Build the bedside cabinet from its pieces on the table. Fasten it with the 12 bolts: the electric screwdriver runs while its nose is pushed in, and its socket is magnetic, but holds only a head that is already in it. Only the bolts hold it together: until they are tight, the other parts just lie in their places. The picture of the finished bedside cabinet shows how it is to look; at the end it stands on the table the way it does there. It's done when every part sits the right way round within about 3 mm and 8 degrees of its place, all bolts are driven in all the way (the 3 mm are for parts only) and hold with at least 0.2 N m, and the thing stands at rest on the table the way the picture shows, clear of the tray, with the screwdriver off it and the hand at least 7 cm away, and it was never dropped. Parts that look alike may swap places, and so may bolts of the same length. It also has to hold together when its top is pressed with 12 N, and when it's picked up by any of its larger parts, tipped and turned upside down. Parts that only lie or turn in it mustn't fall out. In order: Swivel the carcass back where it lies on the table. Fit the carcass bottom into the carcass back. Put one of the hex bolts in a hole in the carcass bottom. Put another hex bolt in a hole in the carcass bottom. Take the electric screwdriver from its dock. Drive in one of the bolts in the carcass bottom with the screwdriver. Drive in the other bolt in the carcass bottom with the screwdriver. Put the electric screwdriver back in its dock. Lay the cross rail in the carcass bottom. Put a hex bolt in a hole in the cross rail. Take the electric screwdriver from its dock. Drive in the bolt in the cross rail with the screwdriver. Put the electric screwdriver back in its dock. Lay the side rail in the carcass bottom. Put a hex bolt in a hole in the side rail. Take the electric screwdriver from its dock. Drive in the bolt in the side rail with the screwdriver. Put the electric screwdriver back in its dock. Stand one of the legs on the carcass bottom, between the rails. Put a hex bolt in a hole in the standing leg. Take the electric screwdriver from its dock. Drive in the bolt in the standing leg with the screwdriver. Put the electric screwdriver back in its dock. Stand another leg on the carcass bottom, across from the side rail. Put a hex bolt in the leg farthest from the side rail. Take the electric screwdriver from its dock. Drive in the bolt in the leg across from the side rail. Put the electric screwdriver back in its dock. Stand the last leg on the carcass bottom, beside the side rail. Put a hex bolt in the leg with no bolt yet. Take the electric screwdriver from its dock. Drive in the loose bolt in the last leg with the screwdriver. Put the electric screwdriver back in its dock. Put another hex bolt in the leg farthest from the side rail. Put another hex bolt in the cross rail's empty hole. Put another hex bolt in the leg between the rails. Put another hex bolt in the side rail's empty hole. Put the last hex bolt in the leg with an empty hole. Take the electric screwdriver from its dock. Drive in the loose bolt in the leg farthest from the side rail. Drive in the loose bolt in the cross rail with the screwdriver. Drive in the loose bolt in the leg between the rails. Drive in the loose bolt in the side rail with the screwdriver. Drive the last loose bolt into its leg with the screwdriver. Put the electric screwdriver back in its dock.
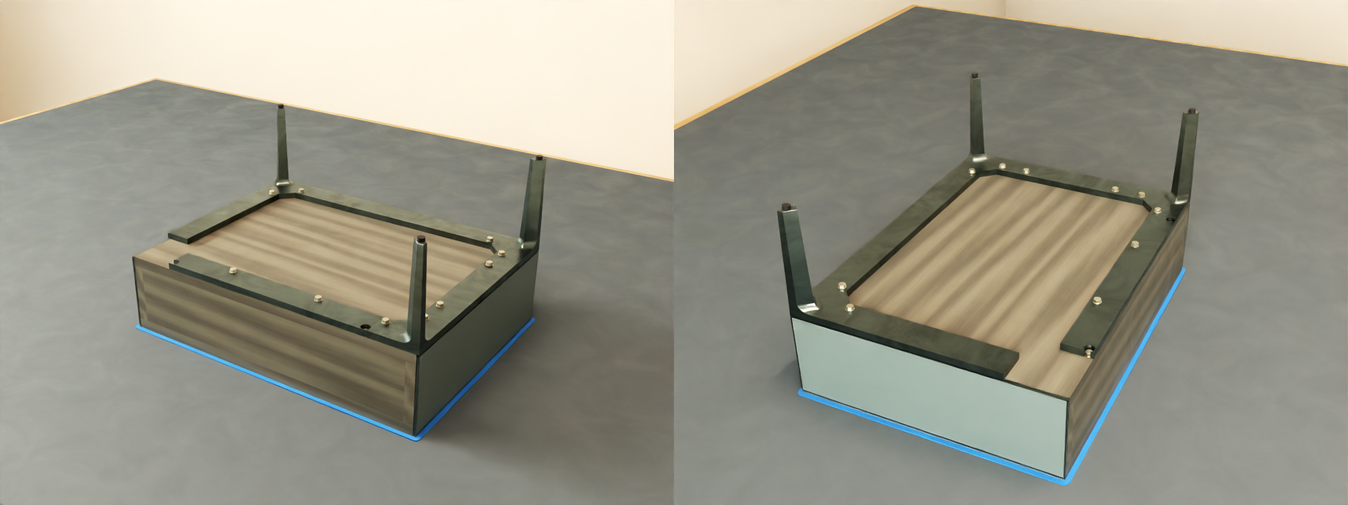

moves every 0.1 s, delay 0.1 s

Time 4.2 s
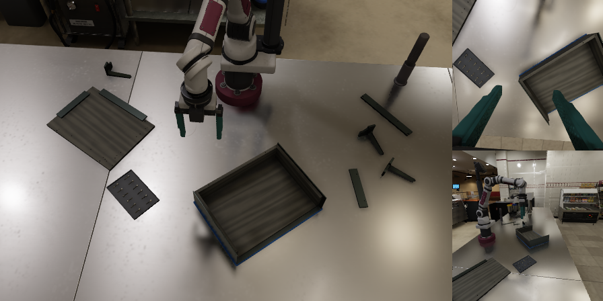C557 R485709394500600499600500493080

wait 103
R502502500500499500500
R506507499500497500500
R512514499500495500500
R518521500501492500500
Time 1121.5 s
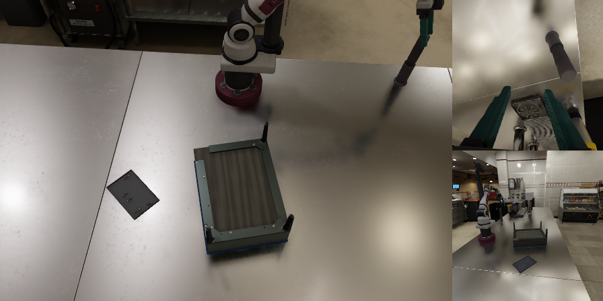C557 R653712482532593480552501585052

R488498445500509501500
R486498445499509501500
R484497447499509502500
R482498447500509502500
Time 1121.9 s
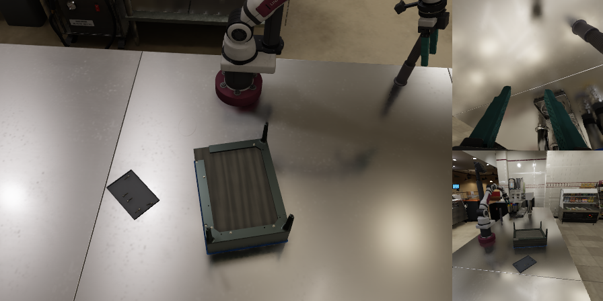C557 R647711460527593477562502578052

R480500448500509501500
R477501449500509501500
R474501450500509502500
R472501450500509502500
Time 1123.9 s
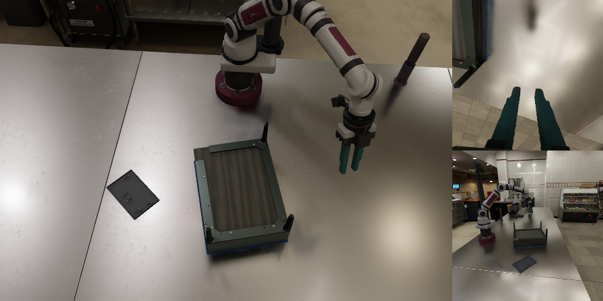C557 R574723374505596472597502526022

R452510480501509501500
R451511482501509501500
R451512484501510501500
R450512485500510501500
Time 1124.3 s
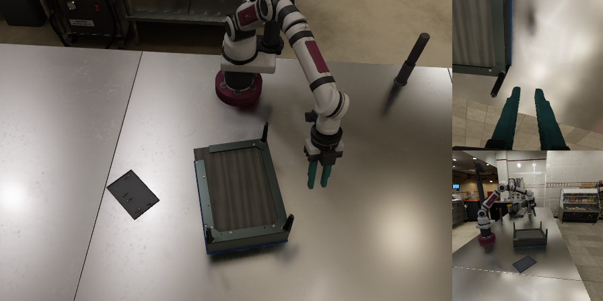C557 R553728366502596474599502513022

R449512486500509501500
R447513488501509501500
R446514489501509501500
R446514491500509500500
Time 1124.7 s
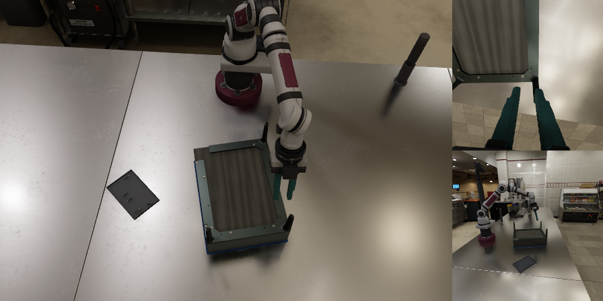C557 R531733361498597475600502500022

R446515494500509500500
R447516496501509501500
R448518497501509501500
R447518498501509500500
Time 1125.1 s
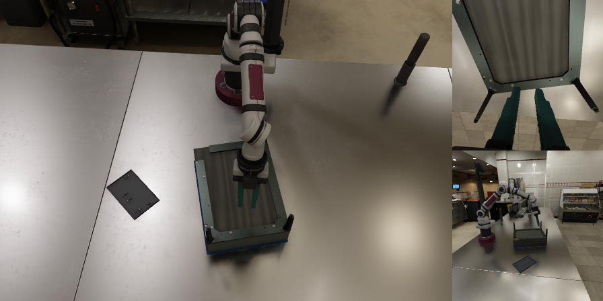C557 R509740359496597476599502487022

R446516499500509500500
R447516502500509501500
R450516505500509501500
R450519507501509500500
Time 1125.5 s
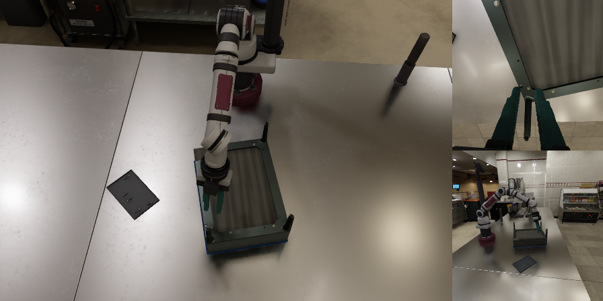C557 R487747359493597478597501475022

R449521507501509500500
R450521508500509501500
R451521510500509501500
R450523512500509500500
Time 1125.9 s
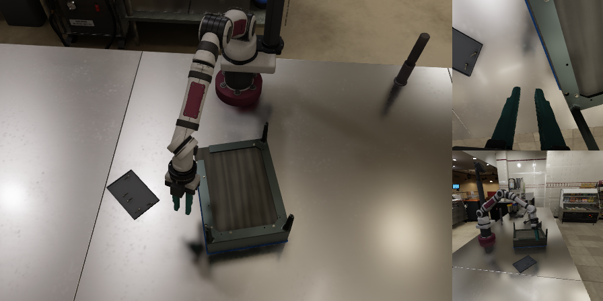C557 R468754362491597479593501464022

R450525513500509500500
R452524516500508500500
R455523518500508501500
R459521517500507501500
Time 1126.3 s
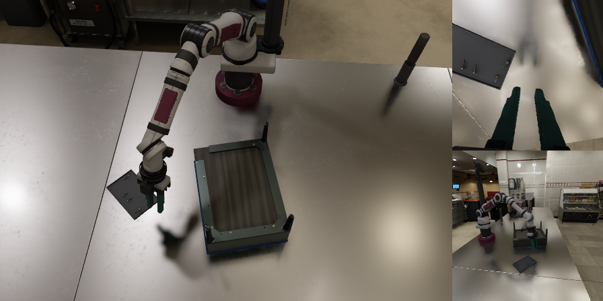C557 R446766370490598481588500452022

R466518515501506501500
R476513511501504500500
R485509506500503500500
R494505503
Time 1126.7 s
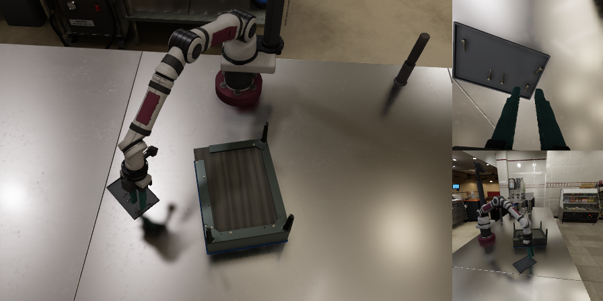C557 R435771374489598483585500447022

R498501501
hold
hold
hold
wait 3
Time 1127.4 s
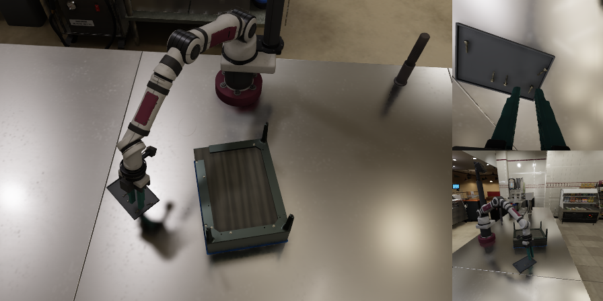C557 R434772375488598482584500446022

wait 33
R500501500502500499500
R501504500504500498500
R502508500508500495500
R501510499511500493500
R501510500510500493500
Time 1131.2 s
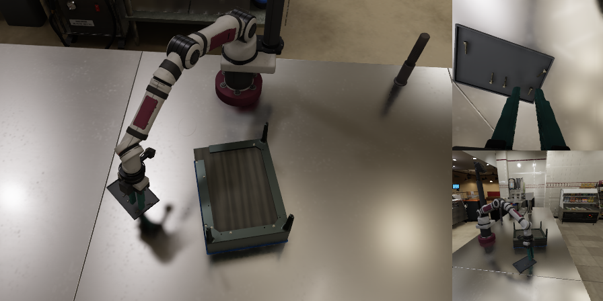C557 R435774375493599491584500446022

R502508500507501495500
R501505500504500498500
hold
R500501500500500500500
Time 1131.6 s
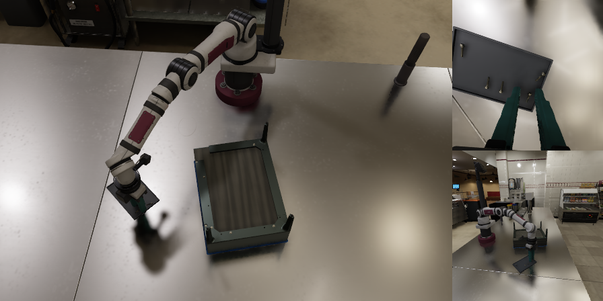C557 R435777375499600500584501446022

hold
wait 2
R500500500500500500487
hold
hold
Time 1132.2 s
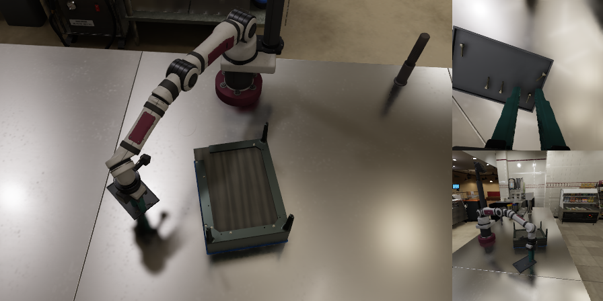C557 R435777375499600500584501446018

hold
hold
hold
R500500500497500502500
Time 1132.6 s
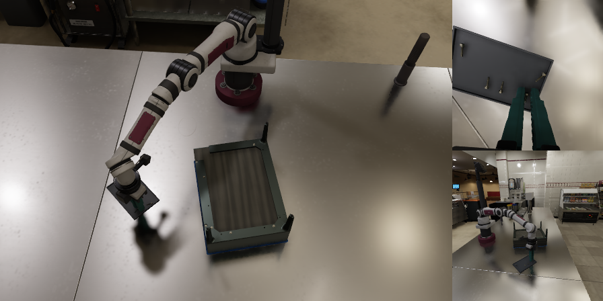C557 R435777375499600500584501446009

R500500500493500505500
R501501500489500507500
R501501500488500507500
R500500501491500506500
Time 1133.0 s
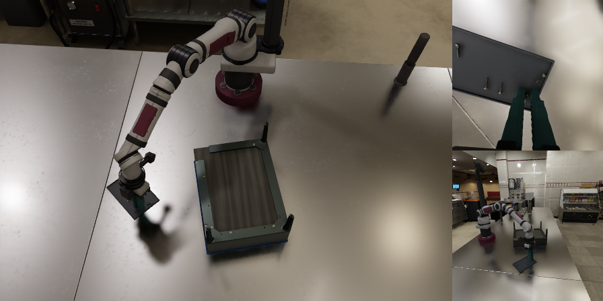C557 R435777375491599486584500446009

R500500500495500503500
hold
hold
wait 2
R500500500500500500491
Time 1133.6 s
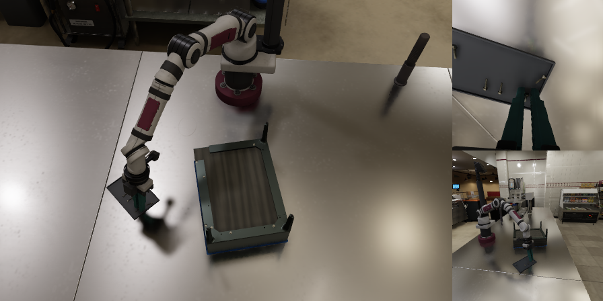C557 R435777375488598482584500445009

hold
hold
hold
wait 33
R500497500
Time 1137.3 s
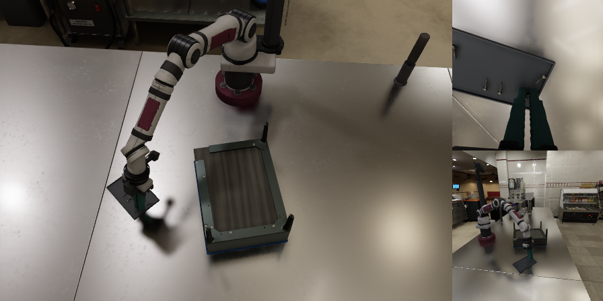C557 R435777375488598482584500445006

R500494500
R503489502501500499500
R507483503502500498500
R515478506505500496500
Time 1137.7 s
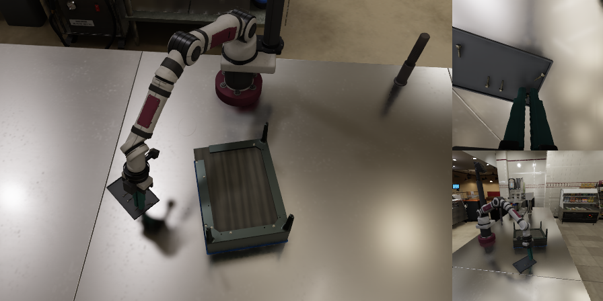C557 R437773375489598483584500445006

R523475509507500493500
R533474514510499491500
R541475519512499488500
R544478522514499487500
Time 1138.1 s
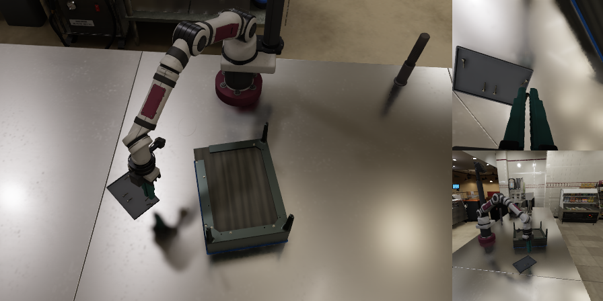C557 R447764380498600493584498446006

R545481523515499486500
R546483523515499485500
R547484523515499485500
R547485523515500486500
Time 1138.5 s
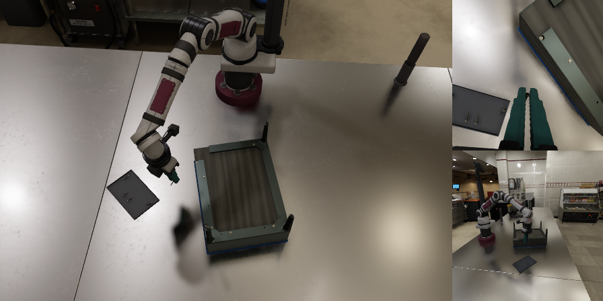C557 R468755390519597514584492446006

R547486523515500486500
R546487523515500486500
R545487522515500486500
R544486522515500486500
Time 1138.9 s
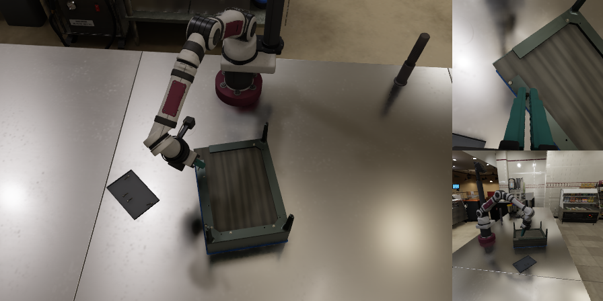C557 R485750398534589531582488444006

R544485522515501486500
R542486521515501486500
R541487519515501486500
R539490517515502487500
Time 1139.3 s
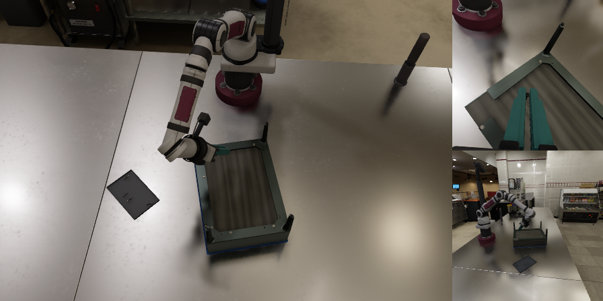C557 R504743408551571549579485440006

R540494514516502487500
R539499512516502487500
R537503510515503487500
R532508509513503489500
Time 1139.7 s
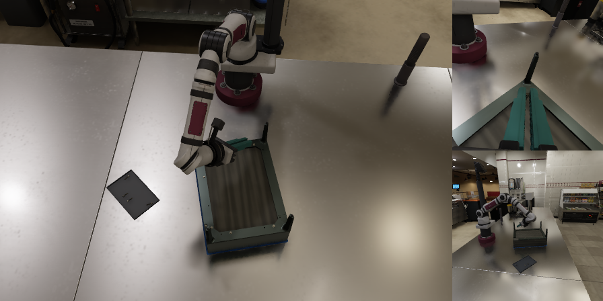C557 R520742413563549560574485435006

R527513508511503491500
R519515505508502494500
R510514503505502496500
R504512501503501498500
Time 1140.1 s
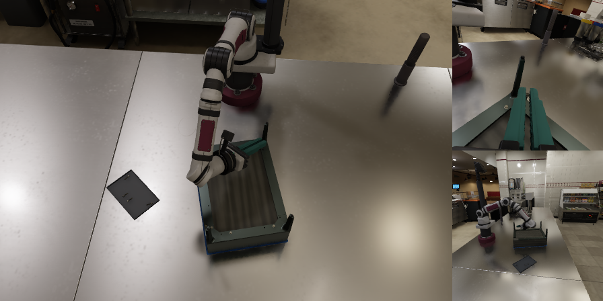C557 R529748416569535564571486431006

R500509501
R499505501
hold
R500501500
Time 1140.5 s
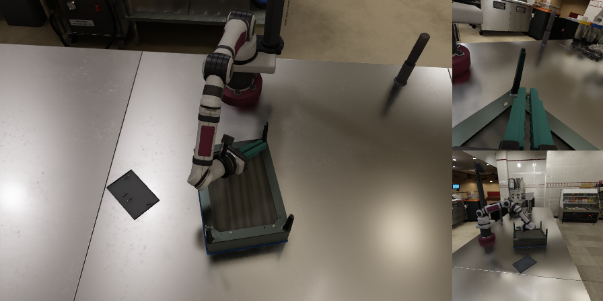C557 R529750416569534564571487430005

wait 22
R501501500
R502504500
R502506499
R501506500
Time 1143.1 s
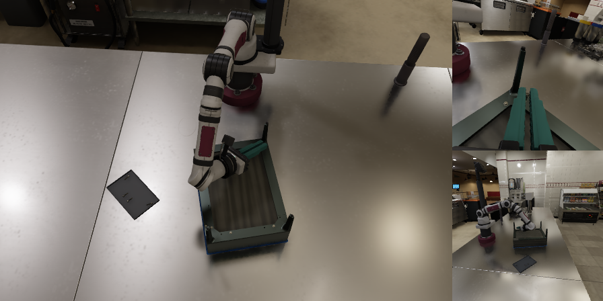C557 R529752416569534564571487431006

R500505500
R500504500
R500500500
hold
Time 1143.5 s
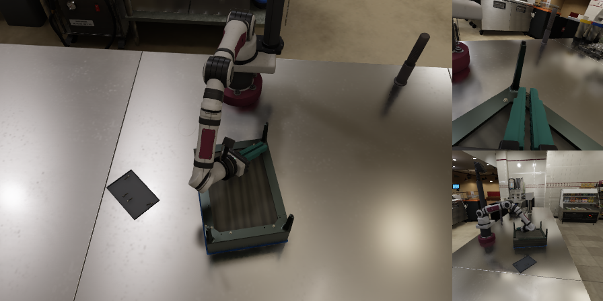C557 R529753416569534564571487431006

hold
hold
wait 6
R499499500
R499498501
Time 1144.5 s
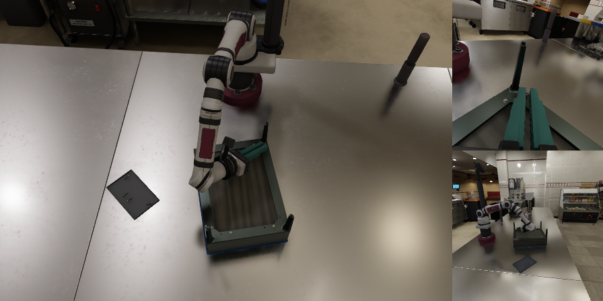C557 R529753416569534564571487431006

hold
hold
R500501500
R500502500
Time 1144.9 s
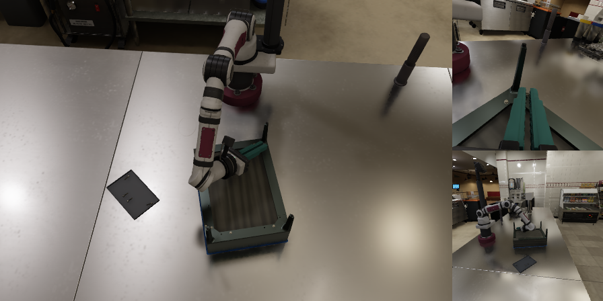C557 R529752416569534564571487431006

R500502500
R500502500
R500503501
R500500500
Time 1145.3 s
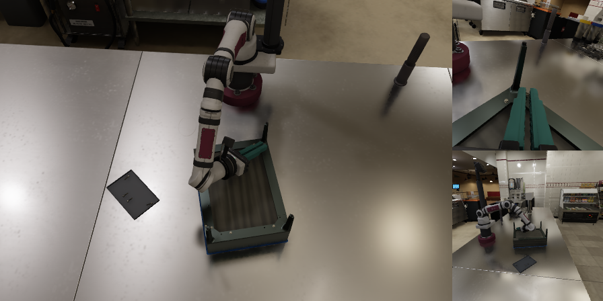C557 R529753416569533564571487430006

hold
hold
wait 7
R501498500
hold
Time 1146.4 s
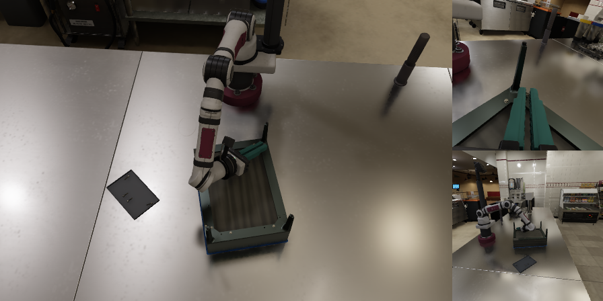C557 R529753416569534564571487431006

hold
hold
R500501500
R500503500
R499503500
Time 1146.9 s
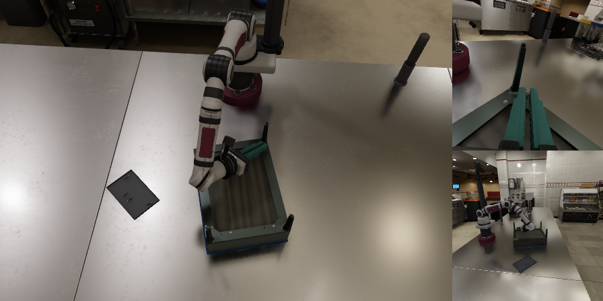C557 R529752416569534564571487431006

R499503500
R500500500
hold
hold
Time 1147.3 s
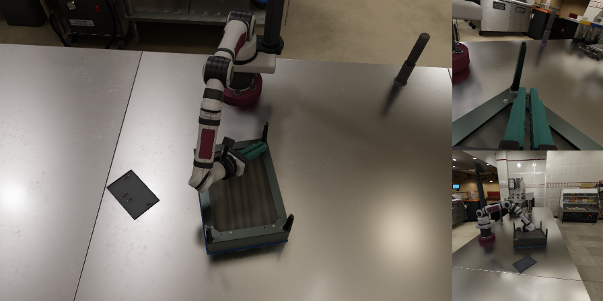C557 R529753416569533564571487430006

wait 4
R499499501
R497497502
R497495502
hold
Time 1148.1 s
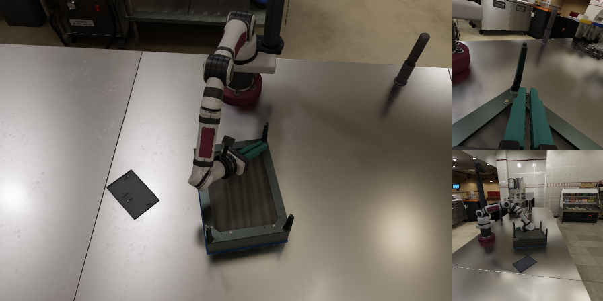C557 R529752417569534564571487430006

hold
hold
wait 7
R499500500
hold
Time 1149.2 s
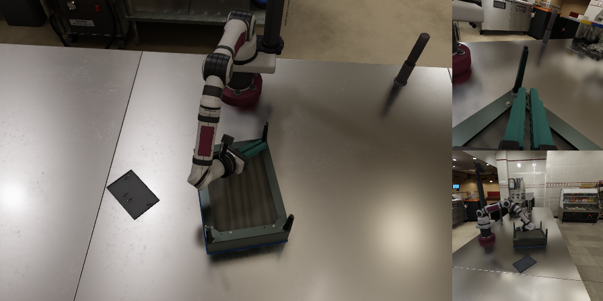C557 R528751417569534564571487431006

hold
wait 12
R501500500
R502501499
R502503498
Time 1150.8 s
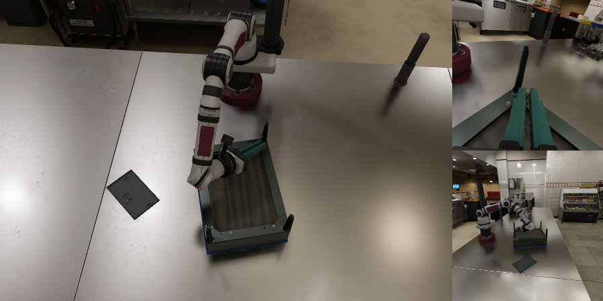C557 R529752417569534564571487431006

R501504498
R500504499
R500503499
R500503499
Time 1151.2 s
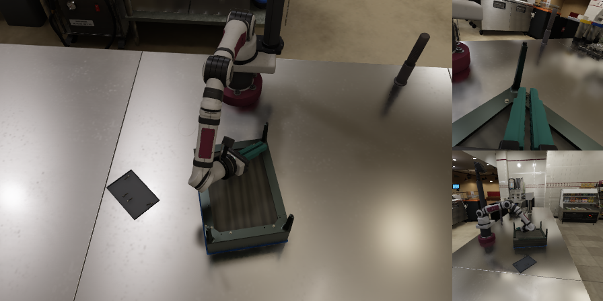C557 R529753416569533564571487430006

R500500500
hold
hold
hold
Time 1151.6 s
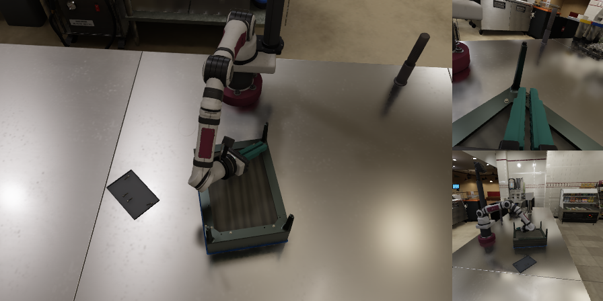C557 R529753416569534564571487431006

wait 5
R501499499
R502498499
hold
hold
R500502500
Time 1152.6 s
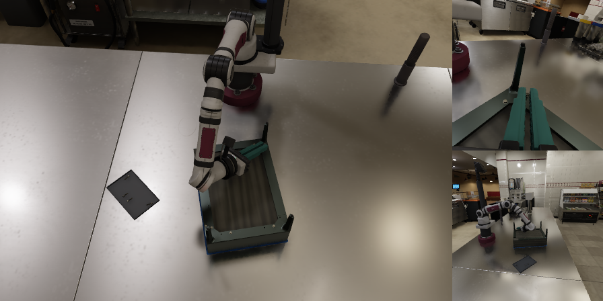C557 R529752416569534564571487431006

R499503500
R499503500
R500503500
R501503500
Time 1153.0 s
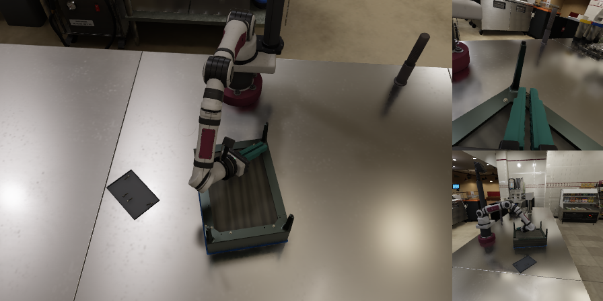C557 R529753416569534564571487430006

hold
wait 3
R501500499
R501501499
R501503499
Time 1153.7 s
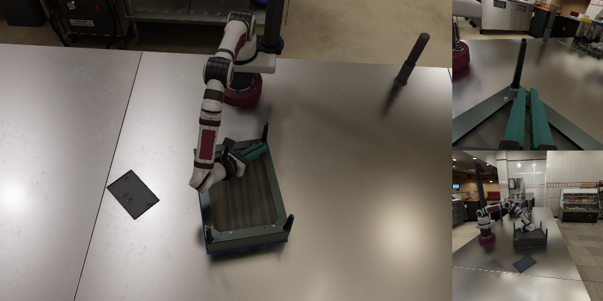C557 R529754416569534564571487431005

R500504500
R500504500
hold
hold
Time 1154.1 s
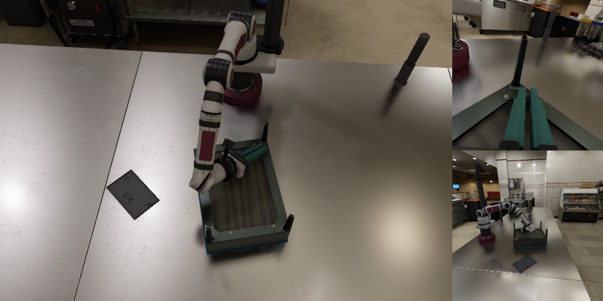C557 R529755416569534564571487431005

R500500500
hold
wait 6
R501500500500500500515
R501500500500500500508
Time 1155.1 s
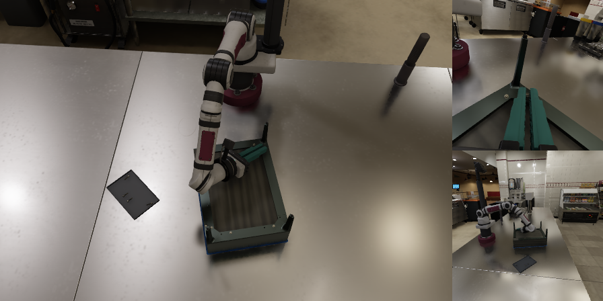C557 R529755416569534564571487431005

hold
hold
hold
hold
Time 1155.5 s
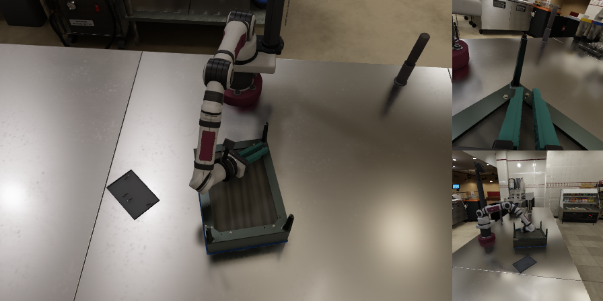C557 R529755416569534564571487431013

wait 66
R500499500
R500496500
R499491501
R496486501499500501500
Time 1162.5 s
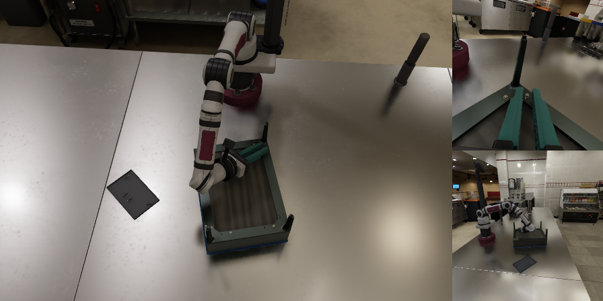C557 R529755416569534564571487431013

R490482501498500504500
R481480500496500507500
R473482501494500509500
R465486501492499512500
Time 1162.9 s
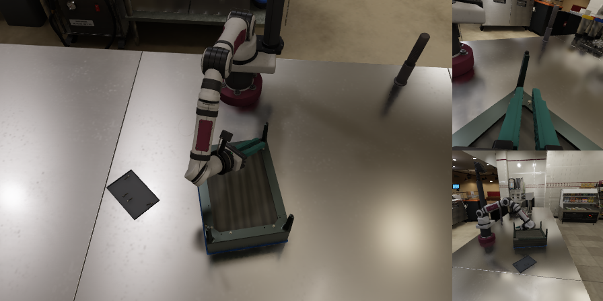C557 R525748416567540562571488431013

R461491499491499515500
R457497497491500517500
R455503496491501517504
R454507495490501517500
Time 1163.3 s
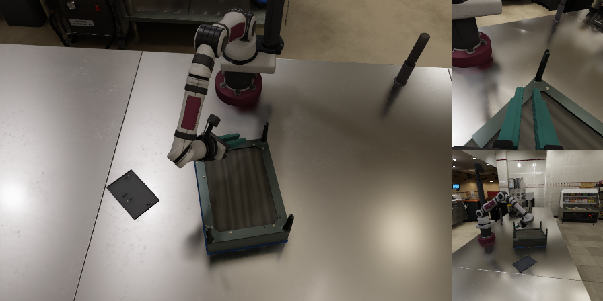C557 R507744415556562555572495431013

R453510494490502517500
R453512493490502517500
R453513492489503516500
R451514491489503516500
